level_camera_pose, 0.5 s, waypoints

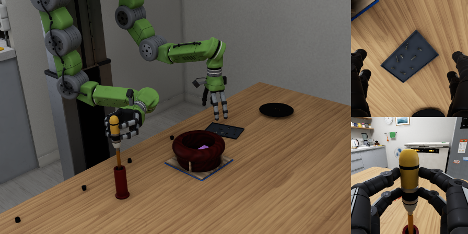R -213 643 1254, -33 -2 -94, -94 0 33, 22, tips 19 -19 145, 18 19 145, -18 20 145, -18 -19 145. L 126 774 1669, 0 100 0, -28 0 96, 126, tips 18 74 147, 18 -74 147, -18 -74 147, -18 74 147. Base. Camera 883, -2 43 90, 100 4 0
R447661564467498406406500533022t500500500i500500500m500500500r500500500 L532694667500600500472500596126t500500500i500500500m500500500r500500500 B500500500

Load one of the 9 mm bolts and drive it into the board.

R448650571467507406406506534008t500528485i500460477m500460476r500540477
